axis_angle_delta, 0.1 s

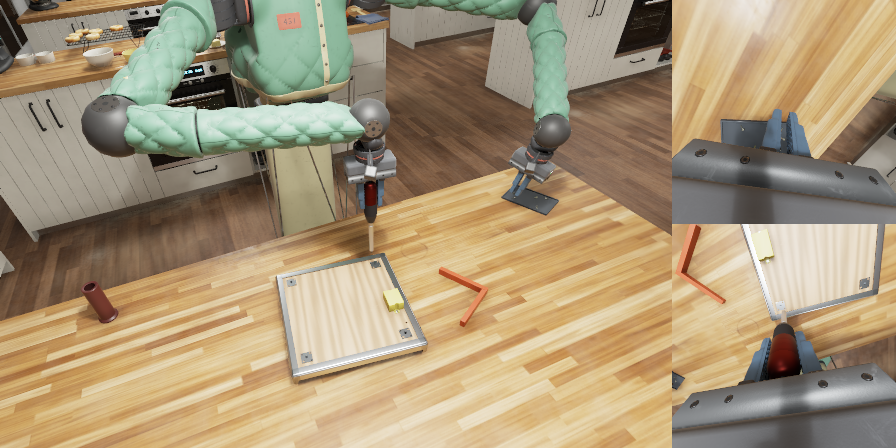R 668 -29 238, 0 0 -100, -17 -99 0, 32. L 618 479 81, -18 -16 -97, -91 -35 22, 9. Base. Camera 1390 -357 821, -74 24 -63, 36 93 -7

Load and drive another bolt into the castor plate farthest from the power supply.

right position: 0.0 0.0 0.1; gripper: 0.0
left position: -0.6 3.8 -0.3; rotation: 0.18 -0.42 -0.89 17.4; gripper: 1.0
base: 0.0 0.0 0.0
